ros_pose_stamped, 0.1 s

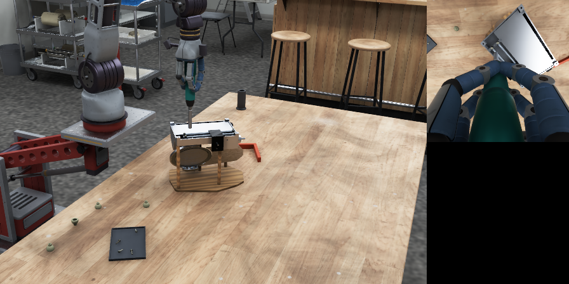R 723 -137 351, 1 2 -100, 4 100 2, 0, tips 21 -3 144, 18 7 145, -18 3 144, -18 -8 145. Base. Camera 1390 -1491 825, -36 84 -40, 91 41 2
pose: {position: {x: 0.7234, y: -0.1367, z: 0.3513}, orientation: {x: 0.022, y: 1.000, z: 0.009, w: 0.005}}
gripper: {position: 0.0000}
thumb: {thumb_x: 0.0209, thumb_y: -0.0034, thumb_z: 0.1436}
index: {index_x: 0.0184, index_y: 0.0073, index_z: 0.1453}
middle: {middle_x: -0.0184, middle_y: 0.0030, middle_z: 0.1445}
ring: {ring_x: -0.0184, ring_y: -0.0078, ring_z: 0.1451}
base: {forward: 0.0000, left: 0.0000, turn_left: 0.000}

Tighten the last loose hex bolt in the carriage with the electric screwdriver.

pose: {position: {x: 0.7481, y: -0.1153, z: 0.3573}, orientation: {x: 0.062, y: 0.998, z: 0.006, w: 0.001}}
thumb: {thumb_x: 0.0183, thumb_y: 0.0137, thumb_z: 0.1330}
index: {index_x: 0.0184, index_y: -0.0234, index_z: 0.1244}
middle: {middle_x: -0.0184, middle_y: -0.0257, middle_z: 0.1234}
ring: {ring_x: -0.0184, ring_y: 0.0234, ring_z: 0.1248}
base: {forward: 0.0000, left: 0.0002, turn_left: 0.000}
